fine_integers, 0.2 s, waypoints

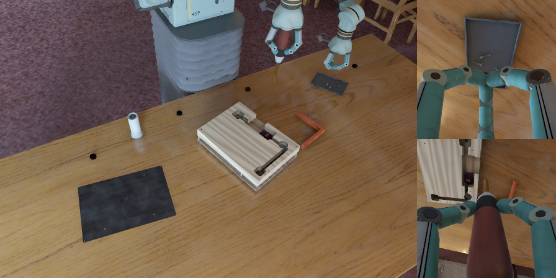R 522 67 372, 1 1 -100, 13 99 2, 26, tips 0 -22 145, 21 11 146, -14 9 143. L 422 467 84, 7 -9 -99, -90 43 -10, 0, tips 0 7 132, 7 -4 133, -6 -4 132. Base. Camera 1208 -554 1002, -56 30 -77, 45 89 1
52206,6705,37241,2066,31292,237,2579,0,-2196,14484,2132,1096,14554,-1402,917,14301,42161,46746,8428,-16672,26443,-1760,0,0,718,13241,729,-410,13254,-606,-411,13183,0,0,0

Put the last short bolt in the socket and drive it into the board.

52148,6847,37332,2338,31281,219,1089,-100,108,13252,-1061,-907,12253,1004,-377,12601,42493,44980,8871,-13759,27958,-2729,2,0,369,13015,328,-181,12955,-215,-134,12889,1,-17,-2
